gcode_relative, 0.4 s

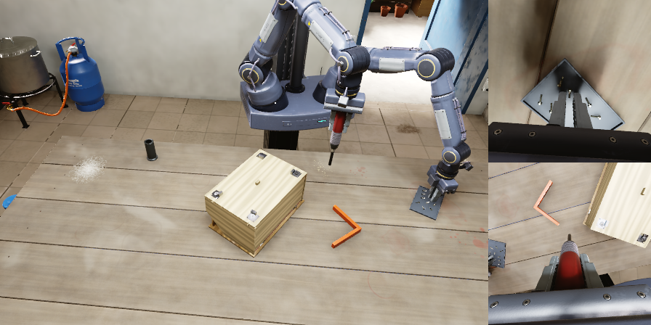R 472 -20 366, 0 0 -100, -42 -91 0, 32. L 523 414 17, 0 1 -100, 100 -4 0, 10. Base. Camera 1309 -476 1033, -73 14 -67, 18 98 1

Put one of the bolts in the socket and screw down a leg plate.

T1 G91 G1 X0.0 Y0.0 Z0.0 A0.0 B0.0 C0.0 S21.6
T2 G91 G1 X0.2 Y0.1 Z-2.2 A-0.1 B0.1 C0.0 S0.3
